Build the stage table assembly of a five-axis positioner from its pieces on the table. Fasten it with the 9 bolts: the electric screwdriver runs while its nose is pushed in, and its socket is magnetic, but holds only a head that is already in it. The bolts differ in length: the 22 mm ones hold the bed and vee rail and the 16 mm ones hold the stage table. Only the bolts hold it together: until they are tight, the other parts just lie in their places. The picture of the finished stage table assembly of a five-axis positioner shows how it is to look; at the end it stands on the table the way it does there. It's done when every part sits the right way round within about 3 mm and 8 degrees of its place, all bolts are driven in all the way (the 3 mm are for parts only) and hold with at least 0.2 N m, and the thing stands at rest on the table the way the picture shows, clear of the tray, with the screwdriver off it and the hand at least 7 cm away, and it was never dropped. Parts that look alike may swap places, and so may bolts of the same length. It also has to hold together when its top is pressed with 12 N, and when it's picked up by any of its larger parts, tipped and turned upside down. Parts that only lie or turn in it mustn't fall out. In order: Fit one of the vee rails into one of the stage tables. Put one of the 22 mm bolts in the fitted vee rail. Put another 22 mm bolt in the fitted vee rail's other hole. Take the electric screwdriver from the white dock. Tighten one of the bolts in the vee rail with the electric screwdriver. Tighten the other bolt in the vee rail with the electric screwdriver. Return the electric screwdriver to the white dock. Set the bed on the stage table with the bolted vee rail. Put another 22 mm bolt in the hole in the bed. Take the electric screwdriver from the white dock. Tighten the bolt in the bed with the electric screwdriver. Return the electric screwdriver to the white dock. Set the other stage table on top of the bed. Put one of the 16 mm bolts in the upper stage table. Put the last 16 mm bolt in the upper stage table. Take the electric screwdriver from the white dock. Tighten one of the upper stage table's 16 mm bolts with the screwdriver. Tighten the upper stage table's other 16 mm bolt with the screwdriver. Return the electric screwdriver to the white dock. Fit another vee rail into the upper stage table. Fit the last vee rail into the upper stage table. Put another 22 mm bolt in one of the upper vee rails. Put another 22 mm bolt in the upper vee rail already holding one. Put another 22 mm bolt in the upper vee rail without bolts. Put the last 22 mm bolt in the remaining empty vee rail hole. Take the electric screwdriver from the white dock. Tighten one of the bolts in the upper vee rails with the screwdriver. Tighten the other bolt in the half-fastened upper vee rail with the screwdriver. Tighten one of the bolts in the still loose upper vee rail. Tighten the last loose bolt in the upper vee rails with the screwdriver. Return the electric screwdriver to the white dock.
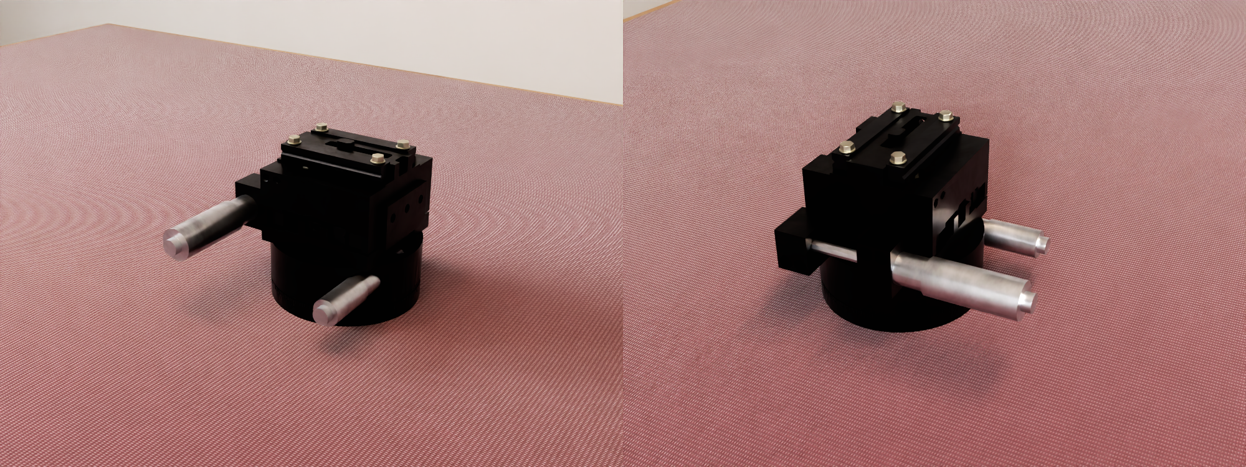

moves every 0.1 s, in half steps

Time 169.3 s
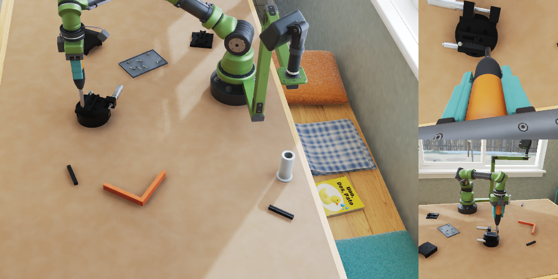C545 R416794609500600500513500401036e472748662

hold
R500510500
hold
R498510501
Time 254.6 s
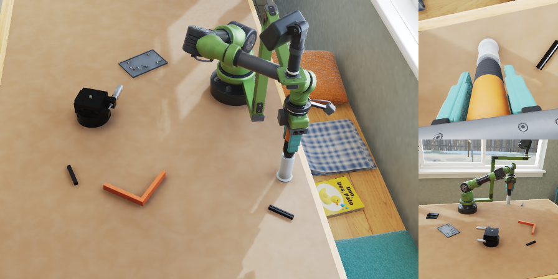C545 R571810557501600500513500401037e504752596

R500500500500500500460
R499500503500500500490
R499500503501500502490
R500500500503500501490
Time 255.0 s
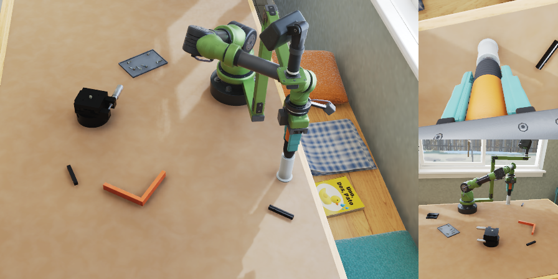C545 R571810557500600500513500401036e504752596

hold
hold
R499500503500500500500
hold
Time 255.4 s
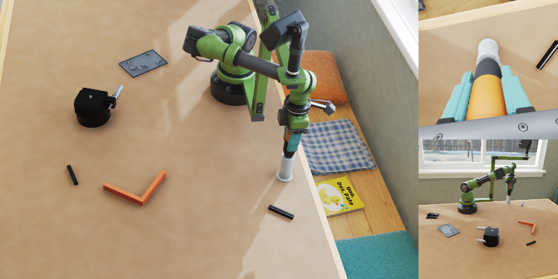C545 R571810556501600500513500401036e504752596

hold
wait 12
R500498500
R500492500
R498486501
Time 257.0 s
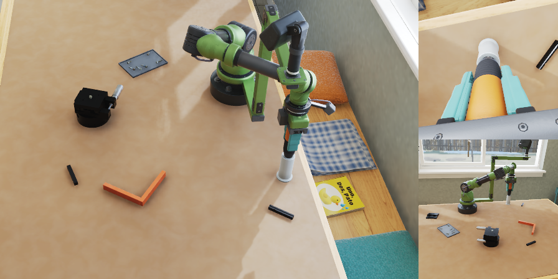C545 R571809557501600500513500401036e504752596

R500482500
R496482498501500494500
R490484499501500487500
R484488498502500484500
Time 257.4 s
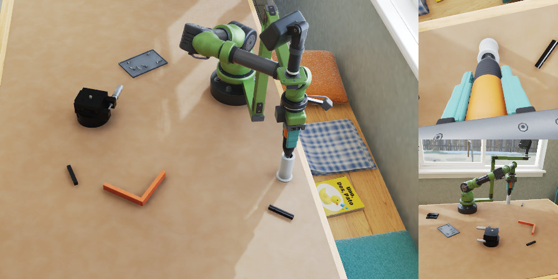C545 R570806556507600501513500401036e502751598

R484488498502500482500
R484488498503500483500
R484486498502500484500
R484484498502500484500
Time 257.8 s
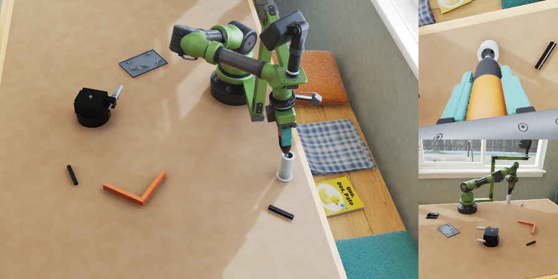C545 R567803556519598502513500401036e495755601

R487482499503500486500e475518509
R487480499502500489500
R486478497501500490500
R483476497502500489500
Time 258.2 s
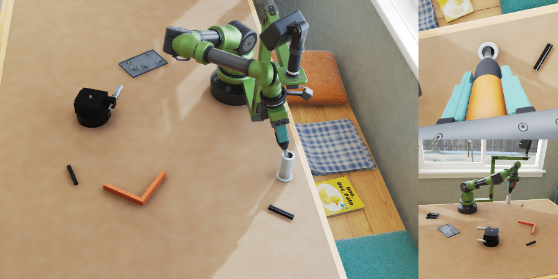C545 R564799556528596504513500401036e490758603

R483470497502500489500
R484466498502500492500
R486464500502500492500
R488462501502500492500e493500507
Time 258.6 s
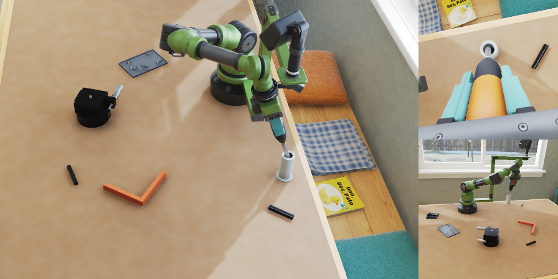C545 R560792555535594505513500401036e487757606

R492460498501500494500
R494470499501500497500
R497484499
hold
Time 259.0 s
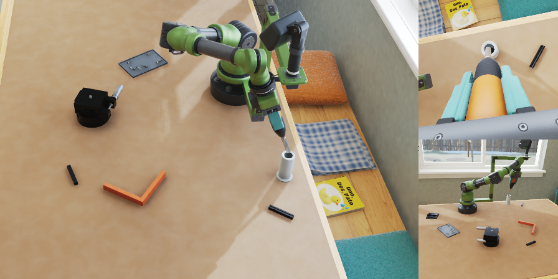C545 R559788555537593505513500401036e487756607

hold
R500500500499500498500
hold
R500498500
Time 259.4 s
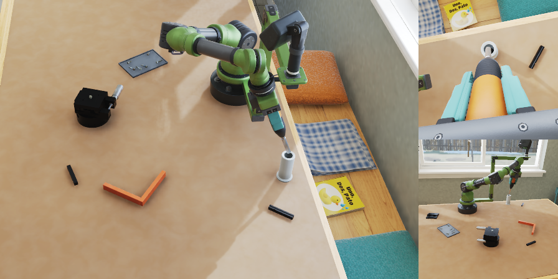C545 R559788555537593505513500401036e487756607

hold
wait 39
R493498497
R483498497
R461498495
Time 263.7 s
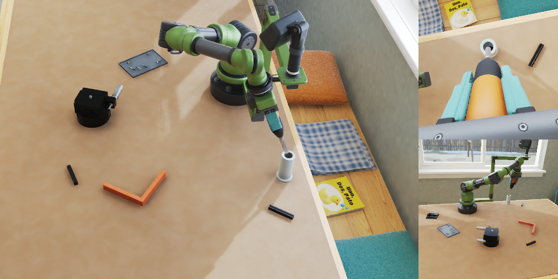C545 R557788555537593505513500401036e486756608

R441498494
R437496492e480502523
R442496493
R454488492
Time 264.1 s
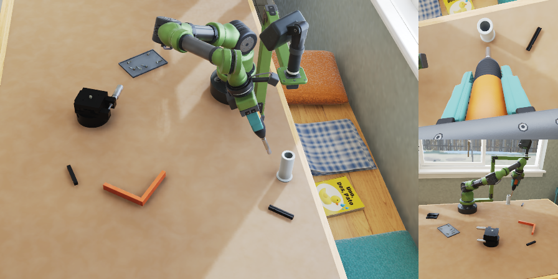C545 R544787553538593505513500401036e482756613

R462478494
R451466492499500503500
R432458485496500505500e503474519
R418460482494500506500
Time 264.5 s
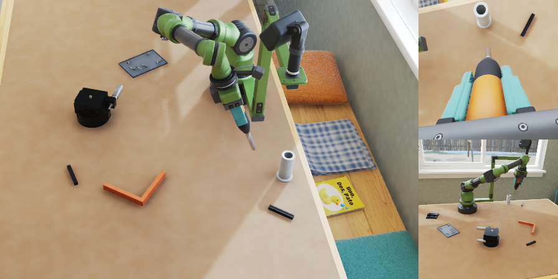C545 R532780551536593503513498401036e482751616

R411466485494500506500
R407472490494502506500
R403476495494502506500e498484523
R402480501496500508500
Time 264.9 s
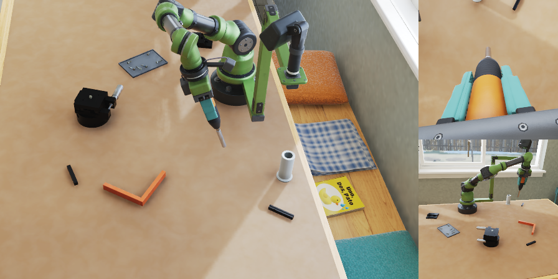C545 R514775549532595500513495401036e482746622

R401482504496500508500
R402486508496500508500
R402488512496500508500e498492518
R402488520497502509500
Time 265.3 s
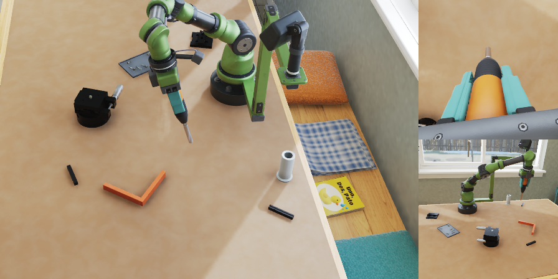C545 R490772551526597496513492401036e482743626

R406490525498502508500
R409490532498500508500
R409490537498500508500
R411494543498500508500e491498526
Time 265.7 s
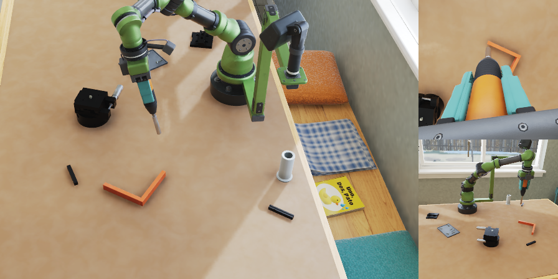C545 R472770558521598495513492401036e482741631

R414498548498500508500
R415502552501500509500
R417504556501500509500
R420504561501502509500
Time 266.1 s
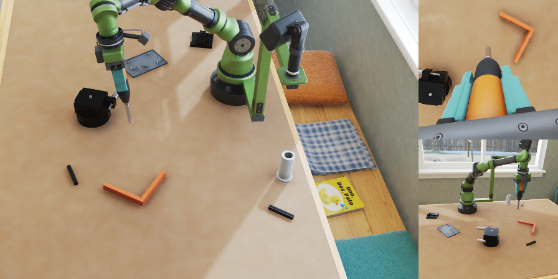C545 R451771570514599494513492401036e480741637

R425506564501502509500
R427506568502500506500e487504535
R429506569502500506500
R435508572503500508500
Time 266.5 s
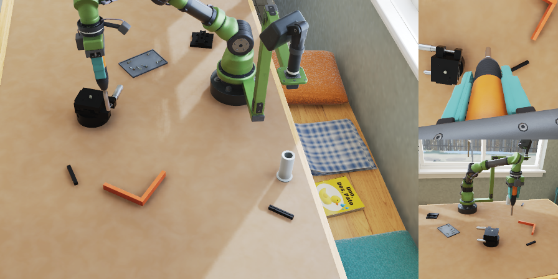C545 R436773585508600495513494401036e478741644

R441512578503500508500
R446516582504500507500e491504552
R450518584504500507500
R457524579503500505500
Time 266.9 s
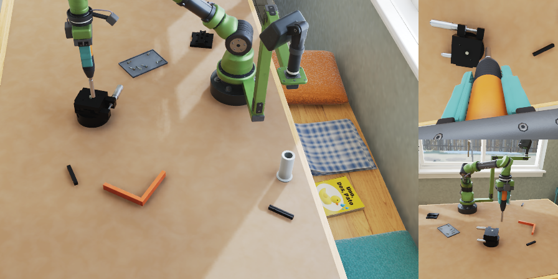C545 R426776601504600498514497401036e476742655

R461530574503500505500
R471532558503500505500
R483532540
R492524520
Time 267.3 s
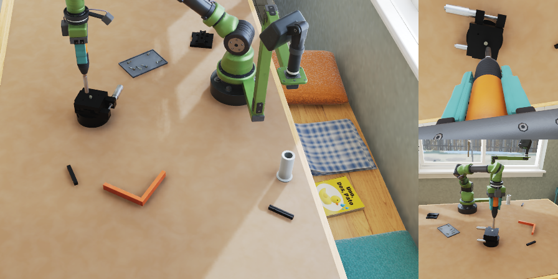C545 R419783614500600499514499401036e476744665

R498514508e494512513
R501506502
hold
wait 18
R502500499
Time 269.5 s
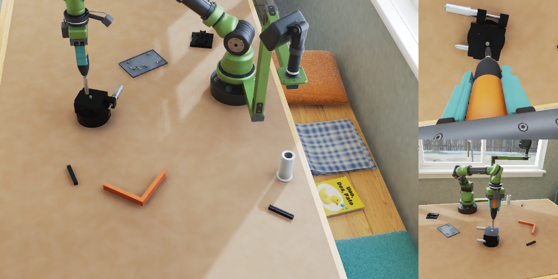C545 R419786615501600499514499401036e475745667

R503502501
R506504501
R508504502
R510504501
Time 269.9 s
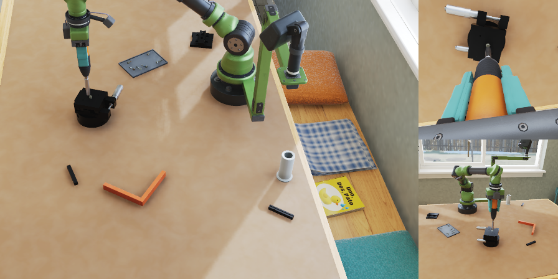C545 R420787615500600500514499401036e475745668

R507504500
R503502501
R503502501
R503504501
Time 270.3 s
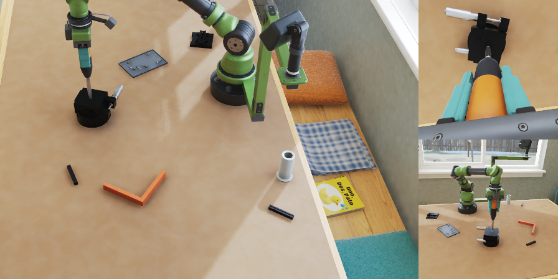C545 R421788615500600499514499401036e475745670

R501506502
R500506500
R500508500
R498510501
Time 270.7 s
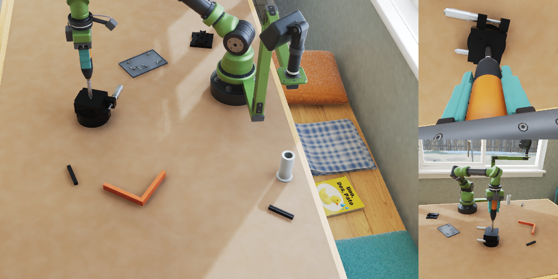C545 R422789615501600499514499401036e475746670

R500504500
hold
R502504499
hold
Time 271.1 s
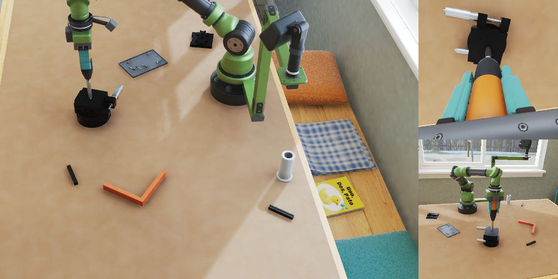C545 R421790615500600500514500401036e475746670

hold
R500504500
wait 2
R498506501
R498510501
R500512500
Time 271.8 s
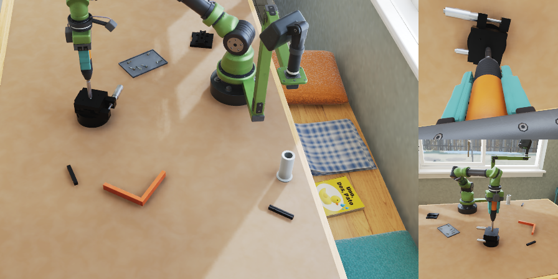C545 R421790615501600499514499401036e475746670

R500510500
R500510500
hold
hold
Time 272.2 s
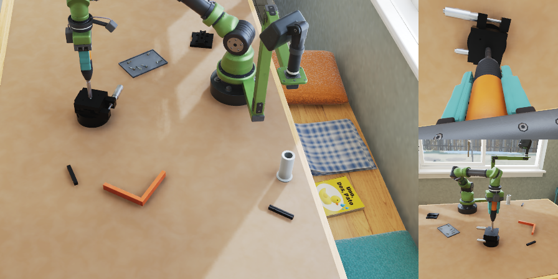C545 R421790615500600500514500401036e475746671

hold
R498510501
hold
hold
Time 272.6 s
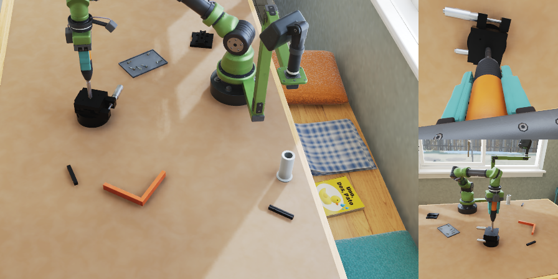C545 R421790615500600499514499401036e475747671

R500510500
hold
hold
R500510500
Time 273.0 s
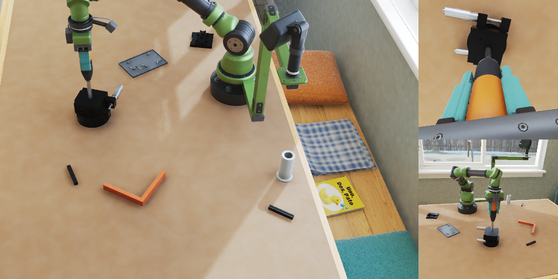C545 R421791615500600500514500401036e475747671

hold
hold
R499510503
hold
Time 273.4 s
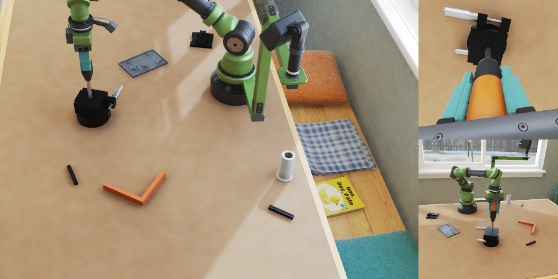C545 R421791615500600499514499401036e475747671

R498512501
hold
R500512500
hold
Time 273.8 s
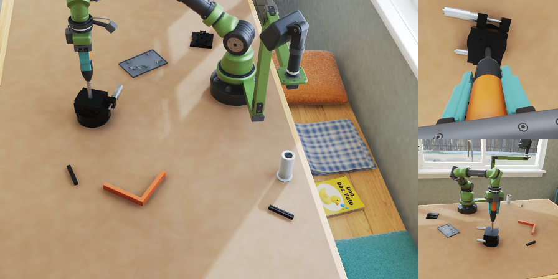C545 R421791615500600499514499401036e474747671

hold
hold
hold
hold
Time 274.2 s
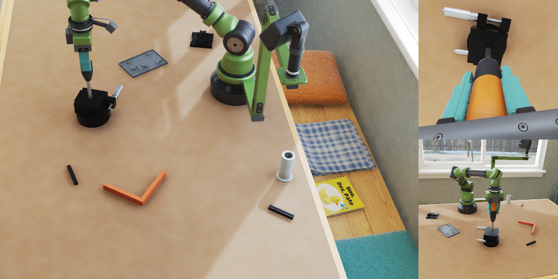C545 R421791615500600499514499401036e474747671

hold
hold
hold
R500510500
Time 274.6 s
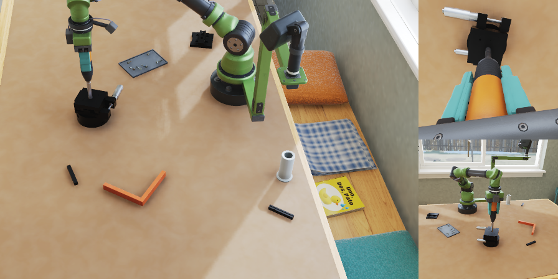C545 R421791615500600499514499401036e474747671

hold
hold
hold
R500510500
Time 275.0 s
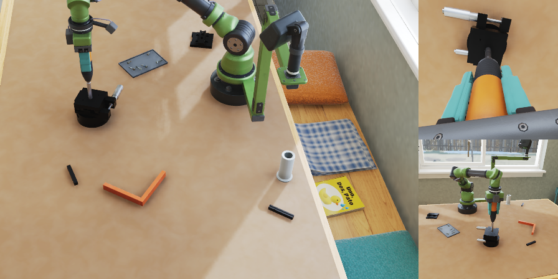C545 R421792615500600500514500401036e474747671

hold
hold
R501510502
hold
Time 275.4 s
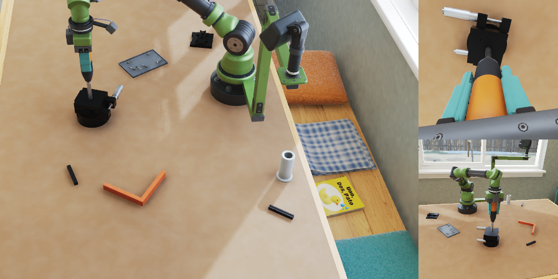C545 R421792615500600499514499401036e474747671

hold
R498510501
hold
R500510500
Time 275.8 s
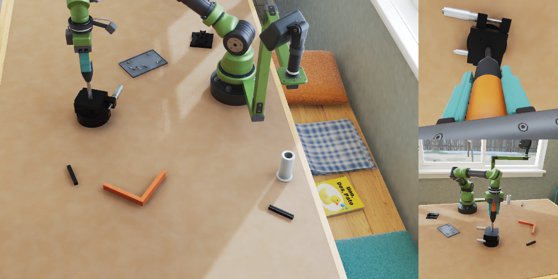C545 R421792615500600499514499401036e474747671

hold
hold
hold
hold
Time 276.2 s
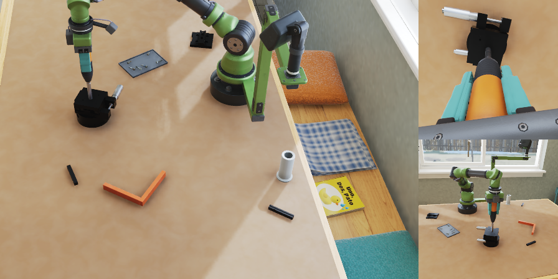C545 R421792615500600500514500401036e474747671

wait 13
R501508502
R500500500
R501488497
R503472493
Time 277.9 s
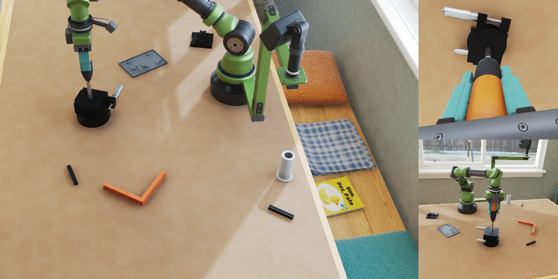C545 R421791615500600500513500401036e475746670

R508458483499498498500
R518450462e505486468
R529454442497496499500
R539460426496494498500
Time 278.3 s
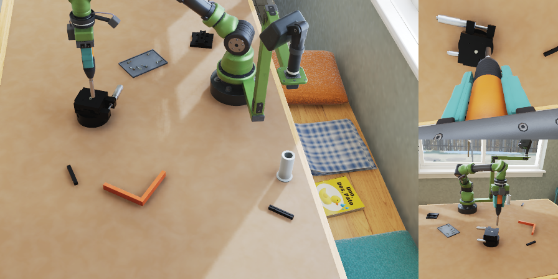C545 R426781605502600498516498401036e476743664

R548464417495496496500
R554470418495496496500
R558476421495496496500
R561480423497496495500e503500457
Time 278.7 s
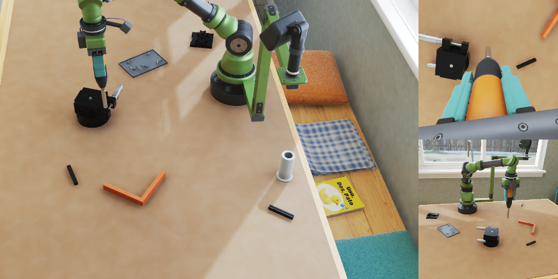C545 R438775588505600495519494402036e477740653

R567482424496496493500
R572488428497496492500
R576490430497496492500
R576490434497498492500
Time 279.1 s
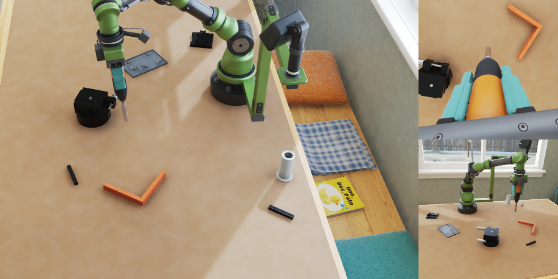C545 R453773572510599494521491403036e478740644

R577490439497498492500e506504462
R579492442500498493500
R583496447502498492500
R587498454501500490500
